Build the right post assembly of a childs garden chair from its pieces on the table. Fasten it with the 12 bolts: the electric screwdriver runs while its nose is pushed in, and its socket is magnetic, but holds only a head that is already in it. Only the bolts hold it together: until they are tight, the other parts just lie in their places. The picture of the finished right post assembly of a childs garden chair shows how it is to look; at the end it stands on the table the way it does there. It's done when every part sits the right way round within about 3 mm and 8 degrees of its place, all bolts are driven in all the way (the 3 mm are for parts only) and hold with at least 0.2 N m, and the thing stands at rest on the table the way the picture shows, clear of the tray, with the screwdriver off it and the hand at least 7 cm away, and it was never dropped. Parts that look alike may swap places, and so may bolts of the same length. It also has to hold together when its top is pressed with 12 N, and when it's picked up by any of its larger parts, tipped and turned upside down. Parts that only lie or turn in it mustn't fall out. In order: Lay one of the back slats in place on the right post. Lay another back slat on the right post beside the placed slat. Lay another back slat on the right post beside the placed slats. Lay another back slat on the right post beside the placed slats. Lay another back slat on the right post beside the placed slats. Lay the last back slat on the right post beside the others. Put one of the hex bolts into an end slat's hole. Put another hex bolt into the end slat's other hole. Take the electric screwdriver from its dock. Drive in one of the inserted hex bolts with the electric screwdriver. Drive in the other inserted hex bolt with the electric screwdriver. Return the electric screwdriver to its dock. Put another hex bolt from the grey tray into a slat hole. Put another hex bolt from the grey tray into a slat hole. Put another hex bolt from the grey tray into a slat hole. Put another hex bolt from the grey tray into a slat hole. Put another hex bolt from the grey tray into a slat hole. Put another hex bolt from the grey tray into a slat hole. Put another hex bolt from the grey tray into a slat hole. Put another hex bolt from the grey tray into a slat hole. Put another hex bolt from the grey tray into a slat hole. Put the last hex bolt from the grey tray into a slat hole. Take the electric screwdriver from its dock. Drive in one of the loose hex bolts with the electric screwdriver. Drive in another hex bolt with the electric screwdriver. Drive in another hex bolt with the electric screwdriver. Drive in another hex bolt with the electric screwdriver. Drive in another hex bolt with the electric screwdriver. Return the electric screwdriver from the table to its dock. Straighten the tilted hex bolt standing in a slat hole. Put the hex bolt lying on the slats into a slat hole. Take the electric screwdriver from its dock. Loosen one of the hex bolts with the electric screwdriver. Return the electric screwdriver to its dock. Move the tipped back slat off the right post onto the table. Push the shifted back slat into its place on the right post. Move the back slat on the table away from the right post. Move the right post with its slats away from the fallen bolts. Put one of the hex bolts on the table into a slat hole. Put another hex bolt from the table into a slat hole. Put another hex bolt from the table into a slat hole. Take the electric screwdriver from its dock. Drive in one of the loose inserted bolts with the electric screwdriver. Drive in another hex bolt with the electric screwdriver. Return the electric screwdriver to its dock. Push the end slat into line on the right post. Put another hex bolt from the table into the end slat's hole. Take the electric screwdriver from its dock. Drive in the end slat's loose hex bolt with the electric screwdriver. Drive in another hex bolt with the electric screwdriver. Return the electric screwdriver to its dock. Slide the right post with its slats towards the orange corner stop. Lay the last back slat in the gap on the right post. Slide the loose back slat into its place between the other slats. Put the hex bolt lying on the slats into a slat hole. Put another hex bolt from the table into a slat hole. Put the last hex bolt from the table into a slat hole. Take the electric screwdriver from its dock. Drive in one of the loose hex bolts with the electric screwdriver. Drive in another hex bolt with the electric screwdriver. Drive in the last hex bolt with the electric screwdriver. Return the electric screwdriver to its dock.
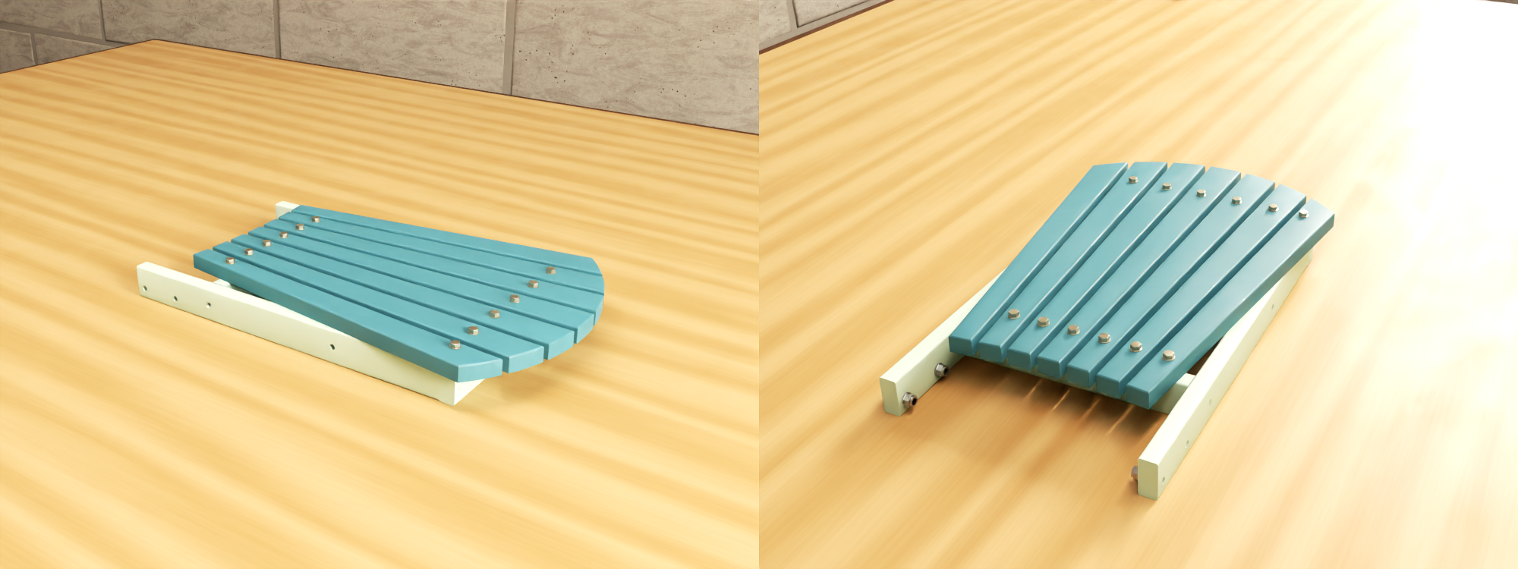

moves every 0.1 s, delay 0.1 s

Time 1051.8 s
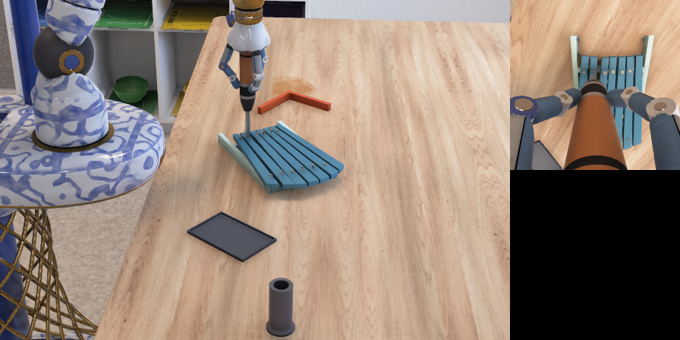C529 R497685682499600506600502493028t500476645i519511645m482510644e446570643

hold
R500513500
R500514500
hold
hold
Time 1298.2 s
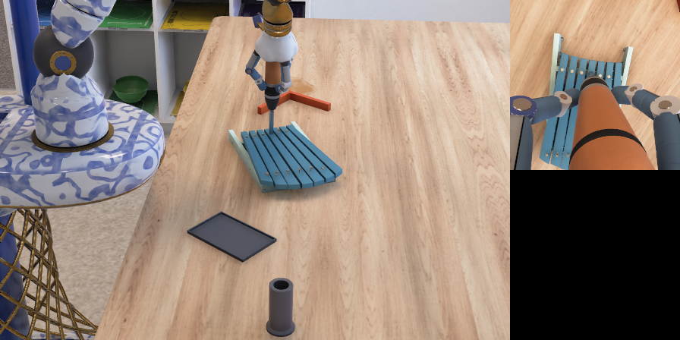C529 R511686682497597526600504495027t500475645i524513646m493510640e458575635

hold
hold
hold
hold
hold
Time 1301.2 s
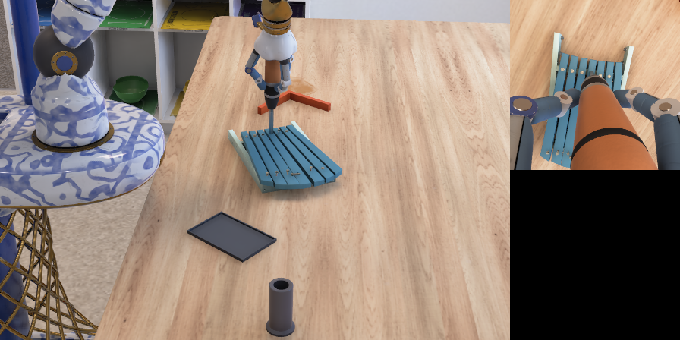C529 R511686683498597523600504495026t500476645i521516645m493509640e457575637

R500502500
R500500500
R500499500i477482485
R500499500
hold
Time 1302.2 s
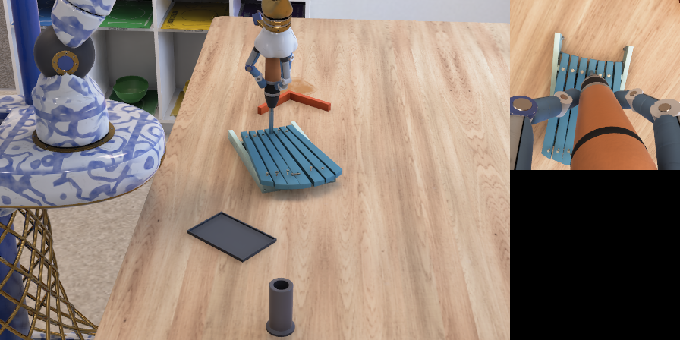C529 R511685683497597522600504495025t500476645i520516645m492509640e456574637

hold
hold
R499502501i477481484m509492493
Ri478481485
hold
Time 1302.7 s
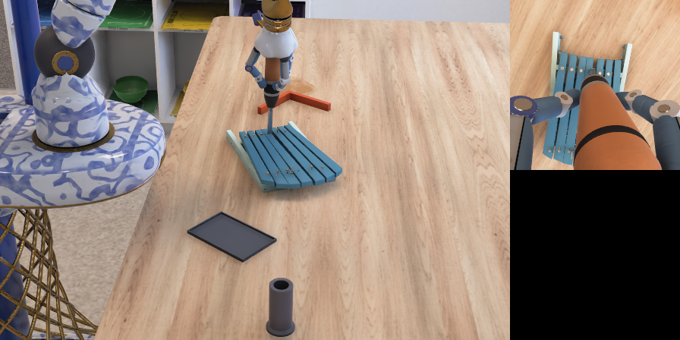C529 R511685683497598522600504495023t500476645i518517645m492505639e456574637

Rt500520491i483479488m510494494
Rt500520491i495486496
Rt500512495i492489495m508498497
Rt500510496i493489495m507498498
Rt500509497i493489496m505499499
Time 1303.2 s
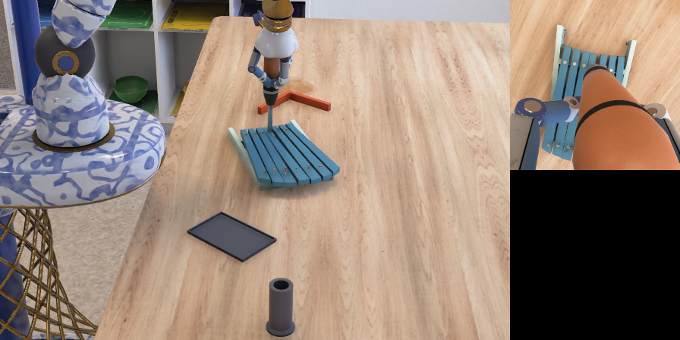C529 R511685683497598522600504495000t500488642i504509639m498499637e457575637

Rt500493504i513504507m484511510
Rt500493503
Rt500493502i511503505
Rt500496501i507499502
Rt500498501
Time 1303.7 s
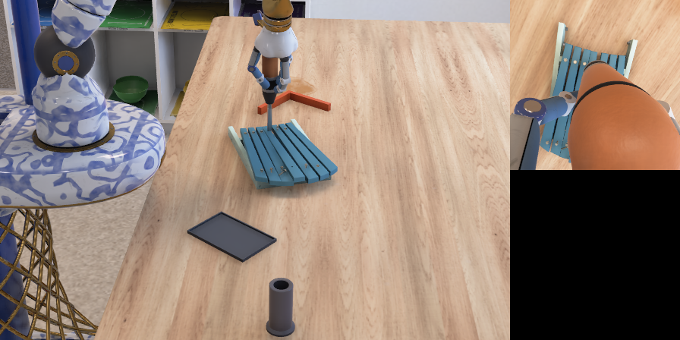C529 R511685683497598522600504495021t500481646i514512646m484509646e457575637

Ri503498500
Ri503498500
Ri503498500
Ri503497501
hold
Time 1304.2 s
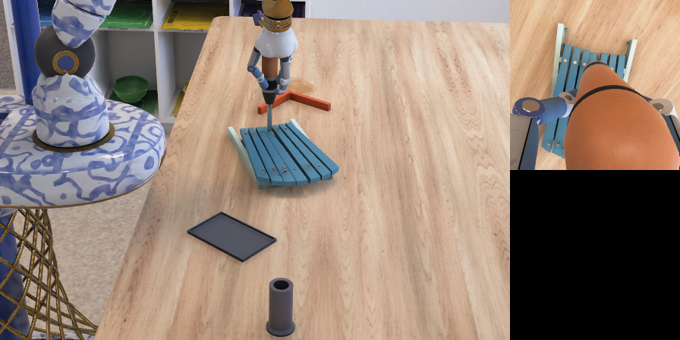C529 R511685683497598522600504495025t500479647i518511646m482510647e457575637

hold
Ri500497500
hold
Ri500499500
Ri499500499
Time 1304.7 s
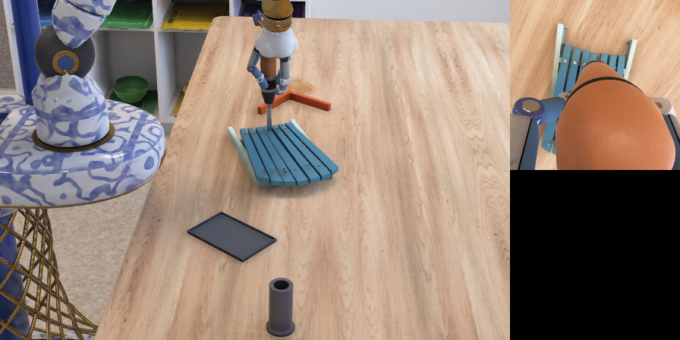C529 R511685683497598521600504495025t500479647i519509647m482510647e457575637

hold
Ri499500499
hold
Ri501500500
hold
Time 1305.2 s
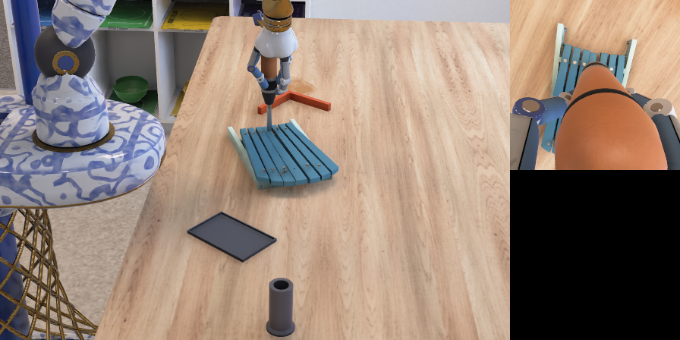C529 R511685683497598522600504495024t500479647i517511646m482510647e457575637

hold
hold
Ri500497500
hold
Ri500499500
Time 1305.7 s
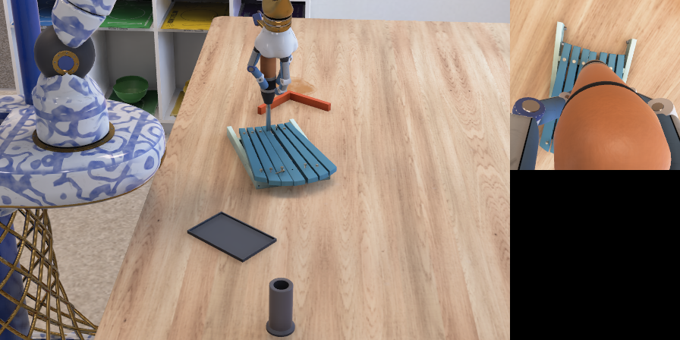C529 R511685683497598522600504495025t500479647i518511646m482510647e457575637

hold
Ri500499500
hold
hold
hold
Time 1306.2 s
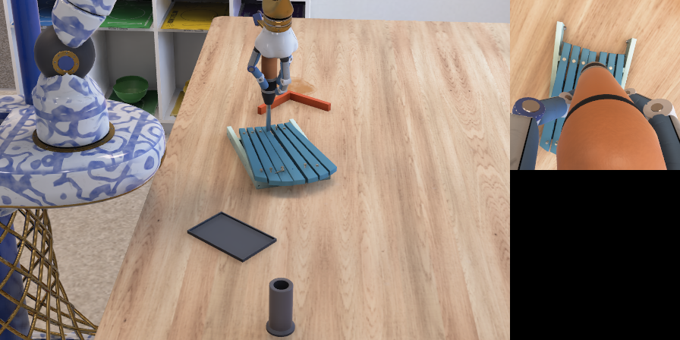C529 R511685683497598522600504495025t500479647i518511647m482510647e457575637

hold
hold
hold
hold
hold
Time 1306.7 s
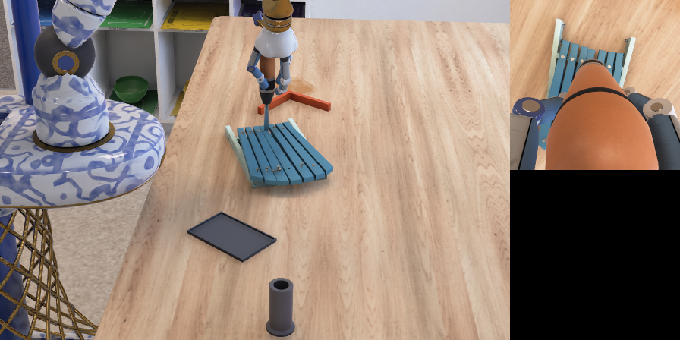C529 R511685683497598522600504495025t500479647i518510647m482510647e457575637

hold
hold
hold
hold
hold
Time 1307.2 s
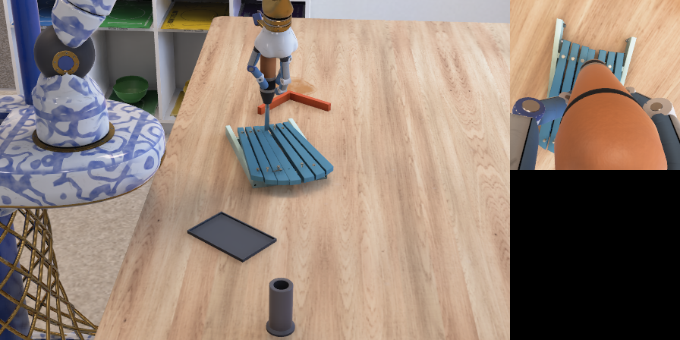C529 R511685683497598522600504495025t500479647i518510647m482510647e457575637

hold
hold
hold
hold
hold
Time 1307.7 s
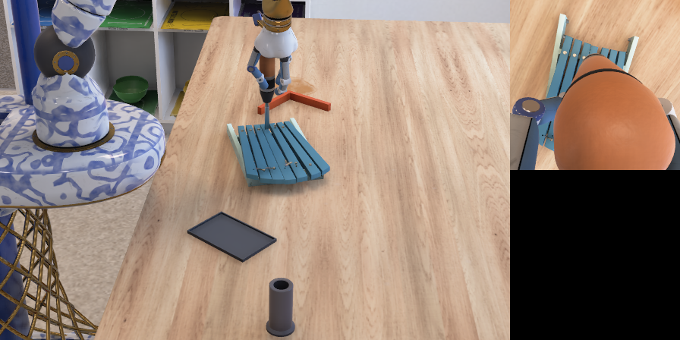C529 R511685683497598521600504495025t500479647i518510647m482510647e457575637

hold
hold
hold
hold
hold
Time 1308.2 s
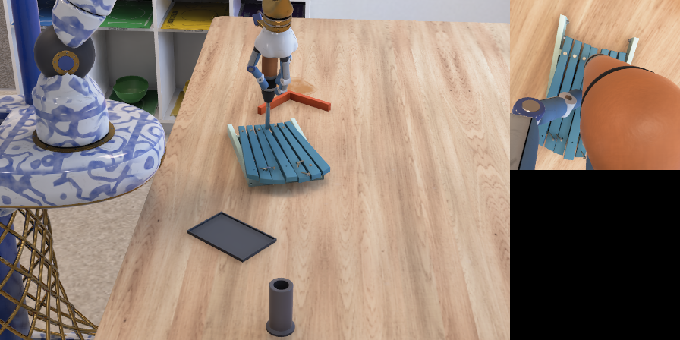C529 R511685683497598521600504495025t500479647i518510647m482510647e457575637

hold
Ri500499500
hold
hold
hold
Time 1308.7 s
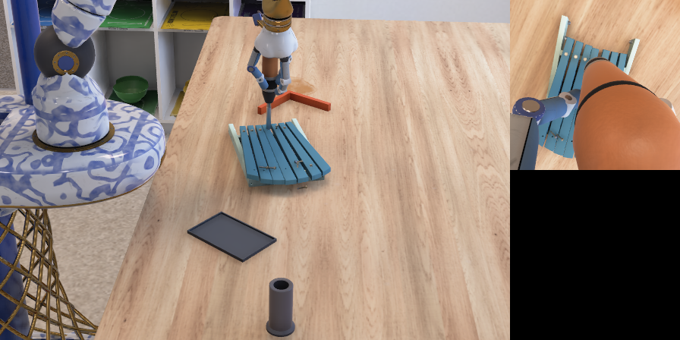C529 R511685683497598521600504495025t500479647i518510647m482510647e457575637

hold
hold
hold
hold
hold
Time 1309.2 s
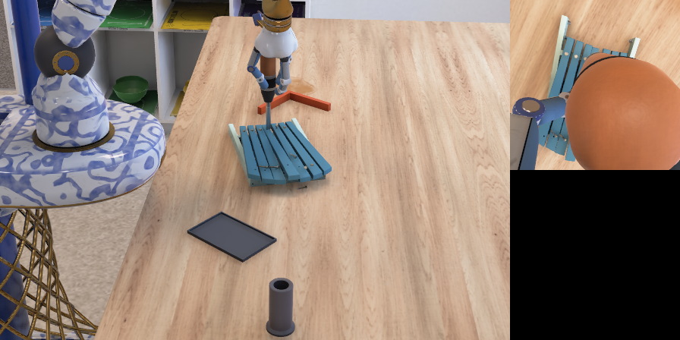C529 R511685683497598521600504495025t500479647i517510647m482510647e457575637

hold
hold
hold
hold
hold
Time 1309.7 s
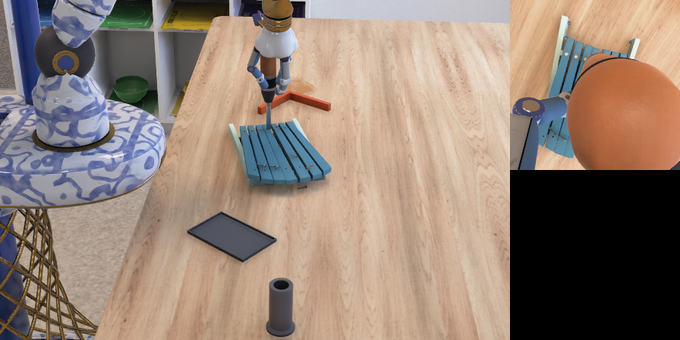C529 R511685683497598521600504495025t500479647i518510647m482510647e457575637

hold
hold
hold
hold
hold
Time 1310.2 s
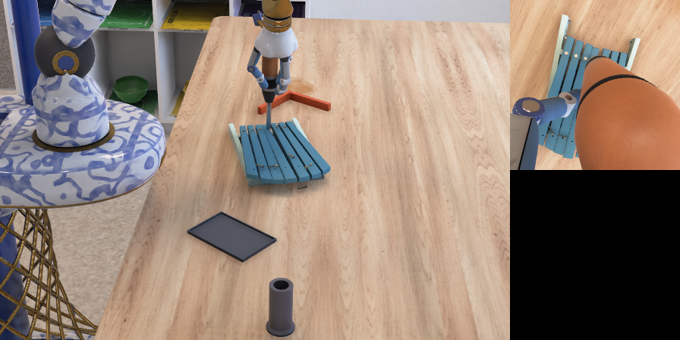C529 R511685683497598521600504495025t500479647i518510647m482510647e457575637

hold
hold
hold
hold
hold
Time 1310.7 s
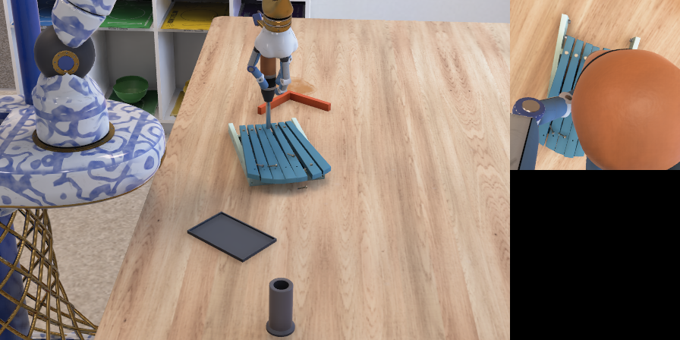C529 R511685683497598521600504495025t500479647i518510647m482510647e457575637

hold
hold
hold
hold
hold
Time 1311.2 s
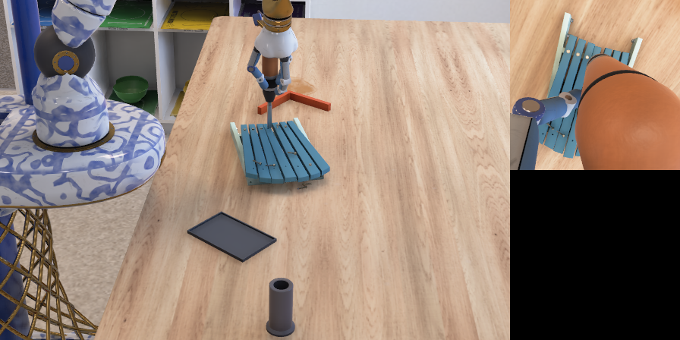C529 R511685683497598521600504495025t500479647i518510647m482510647e457575637

hold
hold
hold
hold
hold
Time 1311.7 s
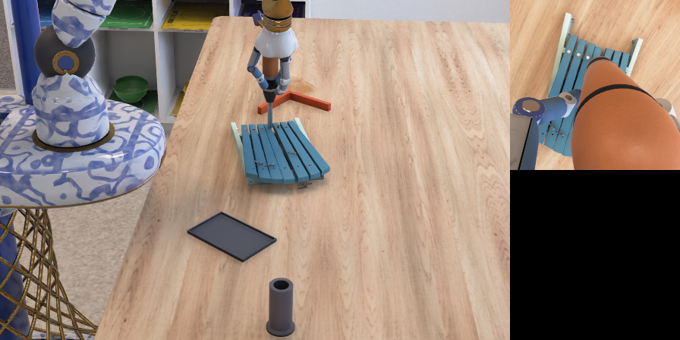C529 R511685683497598521600504495025t500479647i518510647m482510647e457575637

hold
hold
hold
hold
hold
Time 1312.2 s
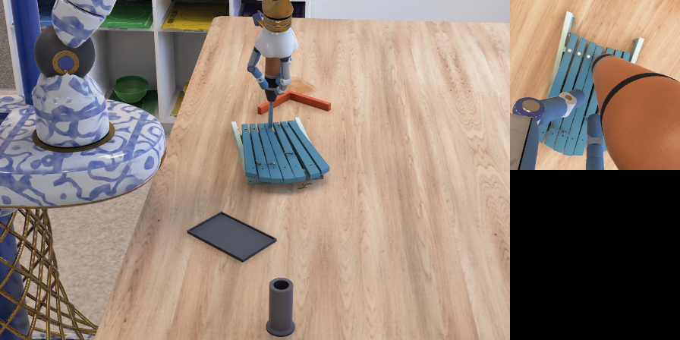C529 R511685683497598521600504495025t500479647i518510647m482510647e457575637

hold
hold
hold
hold
hold
